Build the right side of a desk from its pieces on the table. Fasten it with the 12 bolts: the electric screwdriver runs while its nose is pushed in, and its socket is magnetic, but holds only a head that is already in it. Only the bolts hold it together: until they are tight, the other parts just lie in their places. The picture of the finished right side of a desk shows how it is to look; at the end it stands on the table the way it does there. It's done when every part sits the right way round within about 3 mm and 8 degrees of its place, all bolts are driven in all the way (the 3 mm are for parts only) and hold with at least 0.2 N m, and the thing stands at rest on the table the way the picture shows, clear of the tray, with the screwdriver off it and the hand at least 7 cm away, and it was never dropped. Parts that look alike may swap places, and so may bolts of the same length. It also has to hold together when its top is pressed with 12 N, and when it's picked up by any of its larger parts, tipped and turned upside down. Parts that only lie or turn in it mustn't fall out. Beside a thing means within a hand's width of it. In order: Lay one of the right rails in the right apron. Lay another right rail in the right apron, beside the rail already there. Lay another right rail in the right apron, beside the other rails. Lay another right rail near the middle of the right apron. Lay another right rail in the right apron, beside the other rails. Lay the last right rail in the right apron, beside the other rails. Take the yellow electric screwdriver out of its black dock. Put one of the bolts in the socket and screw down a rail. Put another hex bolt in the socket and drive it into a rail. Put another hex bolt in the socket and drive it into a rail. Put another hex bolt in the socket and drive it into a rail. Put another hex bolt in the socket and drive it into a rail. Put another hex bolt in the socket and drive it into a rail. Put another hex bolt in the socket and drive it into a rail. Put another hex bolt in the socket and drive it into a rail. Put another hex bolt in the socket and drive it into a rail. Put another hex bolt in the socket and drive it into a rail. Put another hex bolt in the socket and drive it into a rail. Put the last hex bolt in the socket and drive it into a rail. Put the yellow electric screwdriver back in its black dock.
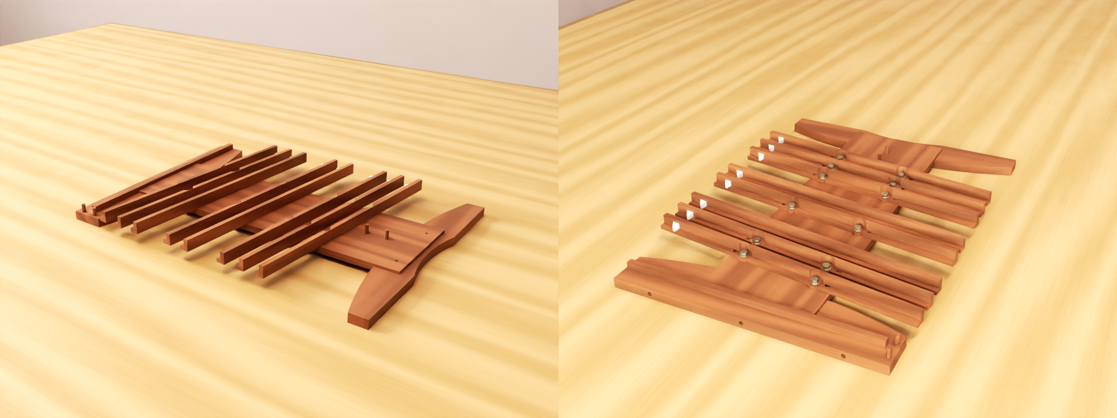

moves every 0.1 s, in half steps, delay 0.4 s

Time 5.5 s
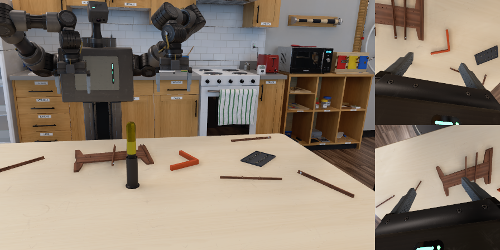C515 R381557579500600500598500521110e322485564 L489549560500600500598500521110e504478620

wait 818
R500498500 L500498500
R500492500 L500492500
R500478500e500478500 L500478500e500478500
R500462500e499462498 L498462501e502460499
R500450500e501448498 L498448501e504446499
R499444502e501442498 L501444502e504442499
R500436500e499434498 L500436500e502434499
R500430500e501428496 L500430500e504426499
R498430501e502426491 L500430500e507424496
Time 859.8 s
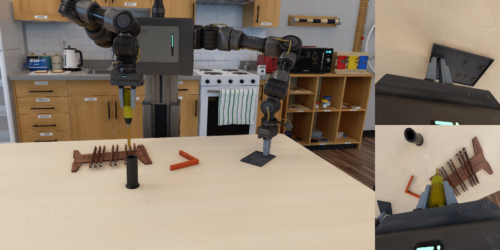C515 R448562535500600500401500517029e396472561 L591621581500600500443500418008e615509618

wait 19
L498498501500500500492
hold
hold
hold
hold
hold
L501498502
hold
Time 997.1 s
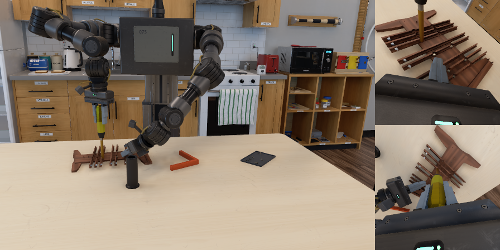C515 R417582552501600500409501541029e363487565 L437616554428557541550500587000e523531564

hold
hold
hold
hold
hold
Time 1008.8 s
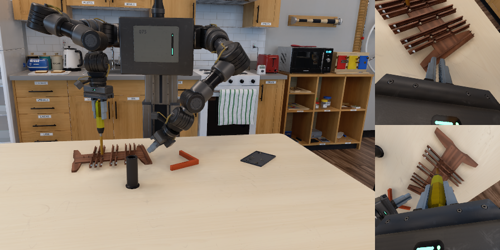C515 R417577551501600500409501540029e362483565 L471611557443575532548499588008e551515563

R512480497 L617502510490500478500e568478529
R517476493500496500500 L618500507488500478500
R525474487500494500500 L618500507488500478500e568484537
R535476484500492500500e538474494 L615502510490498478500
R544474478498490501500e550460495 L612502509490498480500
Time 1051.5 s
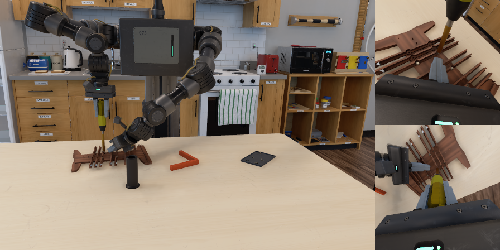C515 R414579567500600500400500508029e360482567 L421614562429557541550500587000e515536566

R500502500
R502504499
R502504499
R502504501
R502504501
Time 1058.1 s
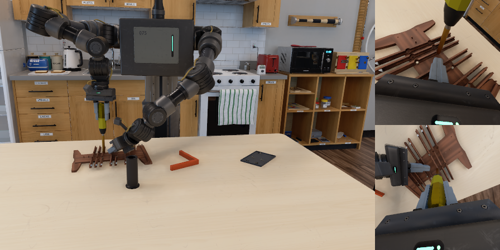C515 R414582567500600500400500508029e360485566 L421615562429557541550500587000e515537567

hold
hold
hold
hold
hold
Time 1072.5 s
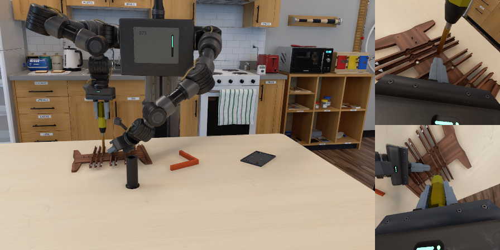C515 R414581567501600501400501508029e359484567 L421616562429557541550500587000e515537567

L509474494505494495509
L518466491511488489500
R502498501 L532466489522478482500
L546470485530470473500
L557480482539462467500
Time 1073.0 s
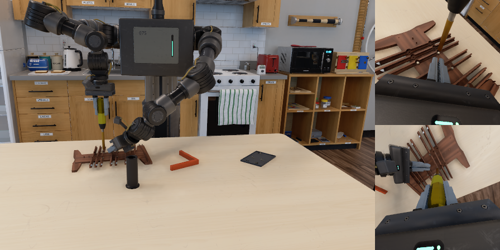C515 R414577567501600501400501508029e359481568 L422612561429558540547497588014e516535566

L561486479540460464500
L563490479540456464500
L563490481540454464500
L566490484540454464500
L567490486541454466500
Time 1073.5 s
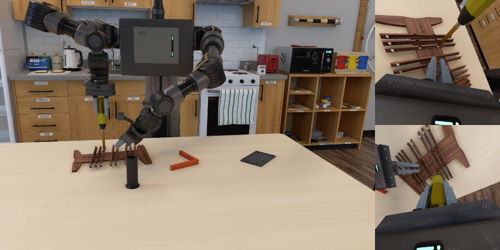C515 R414577567501600501400501508029e359481567 L434606557433564538518465592008e528530563

L569488485539452467500
L566488484537450467500
L565490487536450465500
R501498502498500501500 L562494491536450465500
L562494493535448468500
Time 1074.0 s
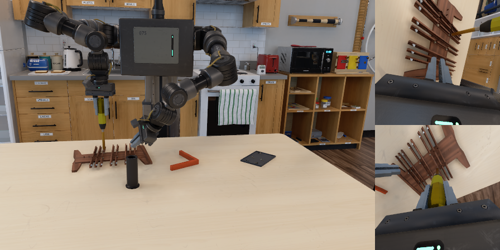C515 R414577567501600501400501508029e359481567 L453603552439572534462436567008e541527563

L564492493533448468500
R500498500 L569494494533446468500
L565494497531446469500
L566496499531444469500
L564496497529444471500
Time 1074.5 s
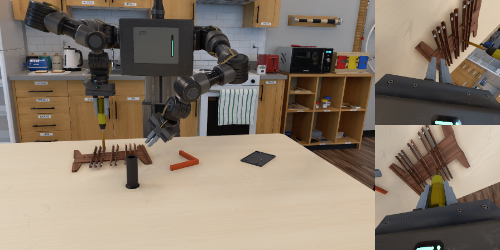C515 R414577567501600500400501508029e359481567 L469601550446579531422440518008e552526565

L564498497528442472500
L562498500528442472500
L562498500528440472500
L560498498526440472500
L560500500524440473500e532486512
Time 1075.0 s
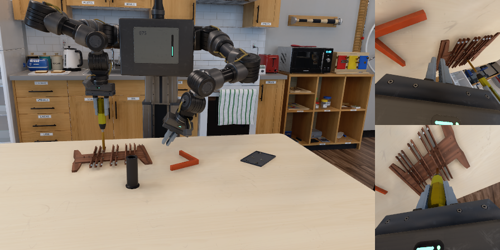C515 R414577567501600500400501508029e359481567 L485600549452584526414461467008e563525569

L565500501524440473500e536474511
L565500503522438475500
L568502504522436475500e538476517
L568504506520436476500
L566504507518436476500
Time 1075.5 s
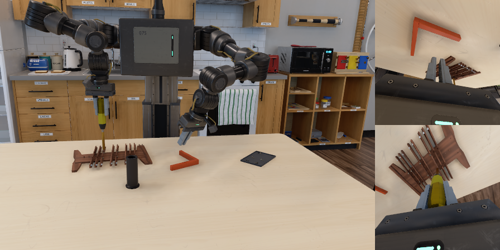C515 R414577567501600500400501508029e359481567 L501600549460589522440493421008e572522573

R499496502 L563508510518436476500e534490520
R498490501 L563506510517436477500e533478516
R501484498 L563506512515434477500
R507480496 L562504514513434480500
R514476492 L564506516513434480500
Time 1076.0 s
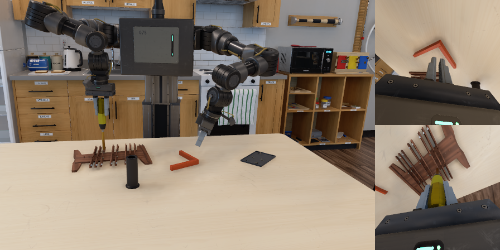C515 R414577567501600500400501508029e359481567 L518601550468593518494517402008e582519578

R521474484500502500500 L564508516513432480500e533490528
R529474476 L562510516511432480500e532480527
R535476468500502500500 L563510518509432481500
R540480464500504500500 L563510520508432483500
R543482459 L562510523506432484500
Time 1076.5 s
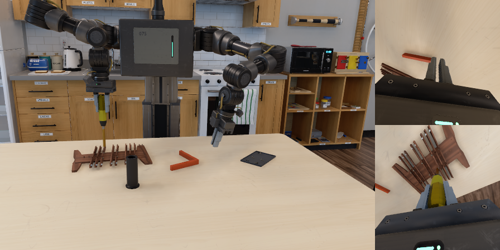C515 R416572565501600500400501509029e360477568 L534603554477596513553524419008e591517585

R546484456498504501500e550486486 L564510522506432484500
R548484456 L566510521504430484500
R548484456500504500500 L563512520502432485500
R549488458500504500500 L561516525503432487500
R550486455 L561516527501430487500
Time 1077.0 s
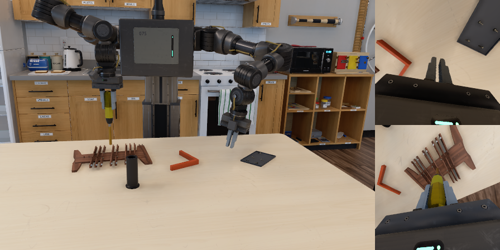C515 R427568555500600500401500512029e371474565 L550605559486599508593516467008e600515593

R552484455498504501500 L564516528499430488500e528496542
R549484458 L559518527499434488500
R543488461 L552520525497438490500
R533492468499502498500 L541522520498452492500
R526494474 L531524516498466494500
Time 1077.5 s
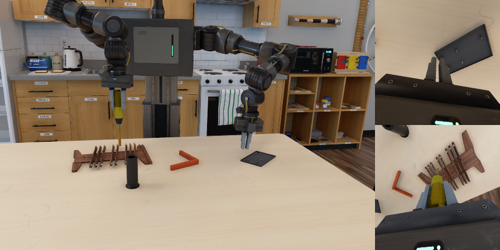C515 R439564544500600500401500515029e385473562 L567609565494600503596504528008e607516604

R518494481 L517522508499480496500
R511494489498502501500 L507516502
R505494495
R502496499
L498500501
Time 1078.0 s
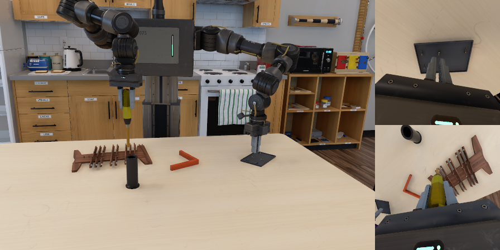C515 R448563535501600500401501516029e395473561 L577616570500600501578499563008e610517611

hold
hold
hold
hold
hold
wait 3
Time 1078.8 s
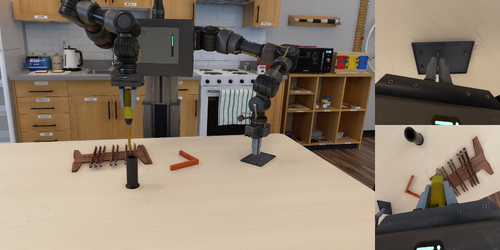C515 R449562535500600499401500517029e396473561 L577616570500600501578499563008e610518610

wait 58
L500502500
L500506500498498501500
L501512502498496501500
L501516502
L501518502500498500500
L499518502
L501512502
L500508500
hold
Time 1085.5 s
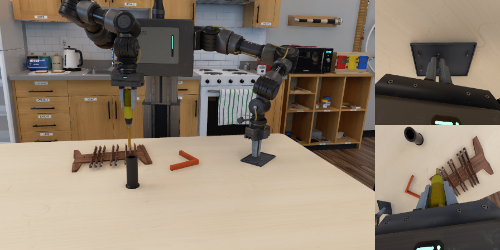C515 R449562535500600499401500517029e396473561 L577620570500600500576500565008e610519611

L501504502
L501502502
hold
hold
hold
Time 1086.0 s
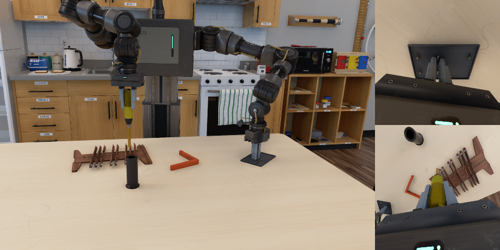C515 R449562535500600499401500517029e396473561 L577622570500600500576500565008e609520610

hold
hold
hold
hold
hold
L500502500
hold
hold
hold
hold
hold
R500498500
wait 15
L498502501
L498500501500500500492
hold
hold
L500500500
hold
hold
hold
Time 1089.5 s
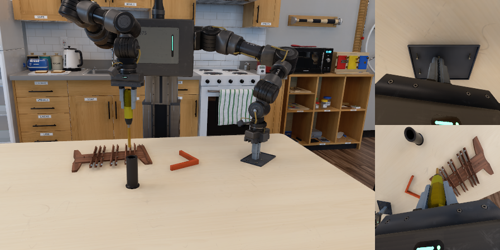C515 R449562535500600499401500517029e396473561 L577622570500600500576500565002e609521610

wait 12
L500498500
L498490501
L496478501498502501500
L489458499499512502500
L479440498498522507500
L466428497496536509500
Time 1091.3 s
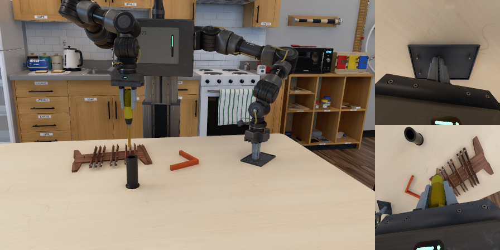C515 R449562535500600499401500517029e396473561 L577621570500600500576500565002e609520610

L459422495495550512500
L453418488493560512500
L452420482491562513500
L448426483487564514500
L446432486487564514500
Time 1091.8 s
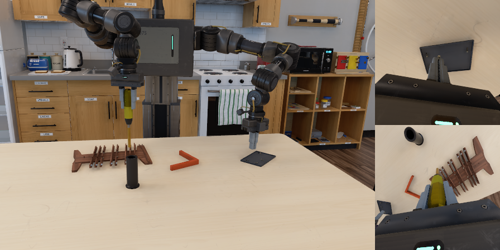C515 R449562535500600499401500517029e396473561 L571606569494600497590507543002e612514612

L446436486485564514500
L444440484483564513500
L446446484481562513500
L448448483478562512500e498482492
L448452485476562511500
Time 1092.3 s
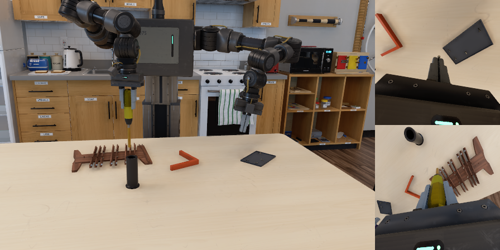C515 R449562535500600499401500517029e396473561 L557587564479598494597520487002e612508611

L449454487474560511500
L448458485472560512500
L448462485470560510500
L446468484469558508500
L445470482467556509500
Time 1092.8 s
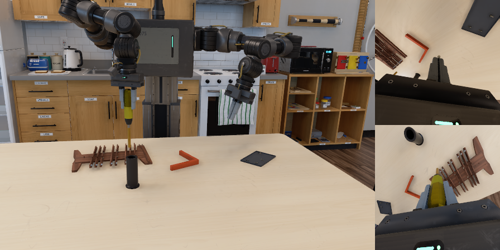C515 R449562535500600499401500517029e396473561 L544574560465593490572520434002e611504609

L444474484465556509500
L447478488465556508500
L449482489462556506500e492500488
L451486486460554507500
L449490487458552507500
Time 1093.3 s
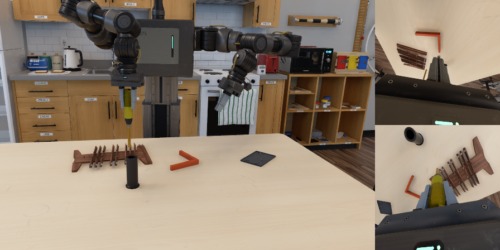C515 R449562535500600499401500517029e396473561 L530566556452587486528500404002e610504606

L449494487458550507500
L449496487456550506500
L449500487454550506500
L446504486452548507500
L446508484452546505500
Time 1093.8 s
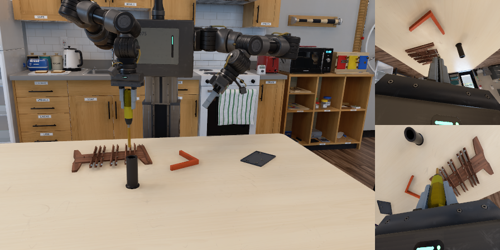C515 R449562535500600499401500517029e396473561 L517563553440578484481467408002e607506602

L448512483449544503500
L450516485449542503500
L450520485447540504500e482530488
L450524485445540505500
L450526485445538503500
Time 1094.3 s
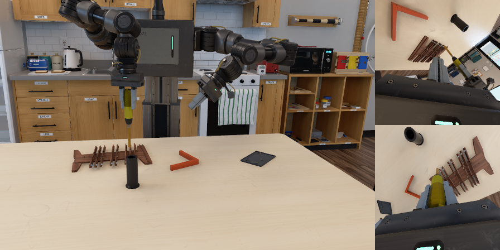C515 R449562535500600499401500517029e396473561 L503564548429568481450433445002e603513597

L450532485445536503500
L450536485443534503500
L451540486440534502500
L453542488440532502500
L451546488440530502500e467548486
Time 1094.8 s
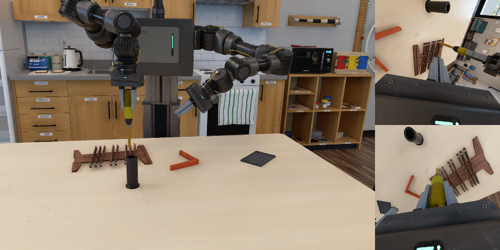C515 R449562535500600499401500517029e396473561 L490571544420556478442418502002e597522593

L451550488438528502500
L451554488438526500500
L451556488436524501500
L449562489436522501500
L447566489436520501500
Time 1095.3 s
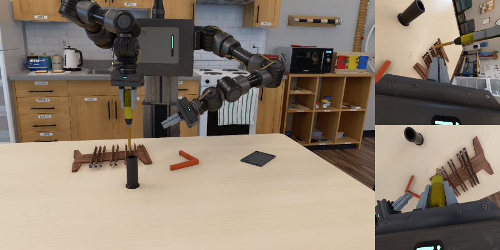C515 R449562535500600499401500517029e396473561 L477582541413542476452434558002e589535590

L447568488440518500500
R500498500502500499500 L449562487446514500500
L451550486456510499500
L453530486471506500500
L455512485484502500500
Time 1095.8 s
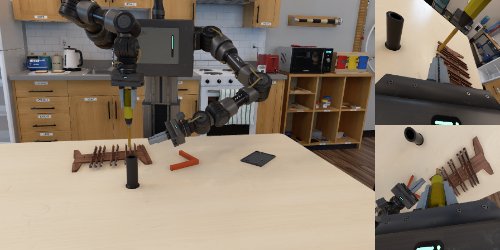C515 R449562535500600499401500517029e396473561 L464599537407528475468477592002e575550588

L459502486
L464496489498500499500
L475496492
L486496495
L494498500
